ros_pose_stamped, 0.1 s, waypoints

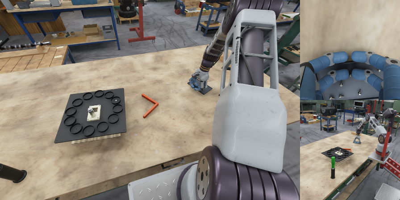R 836 -318 5, -3 12 -99, 96 27 0, 5, tips 18 -11 131, 18 10 131, -18 10 131, -18 -10 131. Base. Head -16 48. Camera 290 168 614, 64 -18 -74, -27 -96 0
pose: {position: {x: 0.8355, y: -0.3184, z: 0.0055}, orientation: {x: -0.601, y: -0.797, z: -0.040, w: 0.050}}
gripper: {position: 0.0049}
thumb: {thumb_x: 0.0180, thumb_y: -0.0107, thumb_z: 0.1307}
index: {index_x: 0.0184, index_y: 0.0102, index_z: 0.1306}
middle: {middle_x: -0.0184, middle_y: 0.0102, middle_z: 0.1307}
ring: {ring_x: -0.0184, ring_y: -0.0101, ring_z: 0.1306}
base: {forward: 0.0000, left: 0.0000, turn_left: 0.000}
head: {pan: -0.277, tilt: 0.838}

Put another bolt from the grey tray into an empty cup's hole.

pose: {position: {x: 0.8357, y: -0.3184, z: 0.0049}, orientation: {x: -0.603, y: -0.795, z: -0.040, w: 0.050}}
gripper: {position: 0.0000}
thumb: {thumb_x: 0.0180, thumb_y: -0.0058, thumb_z: 0.1307}
index: {index_x: 0.0184, index_y: 0.0061, index_z: 0.1307}
middle: {middle_x: -0.0184, middle_y: 0.0062, middle_z: 0.1308}
ring: {ring_x: -0.0184, ring_y: -0.0060, ring_z: 0.1307}
base: {forward: 0.0000, left: -0.0007, turn_left: 0.000}
head: {pan: -0.269, tilt: 0.838}
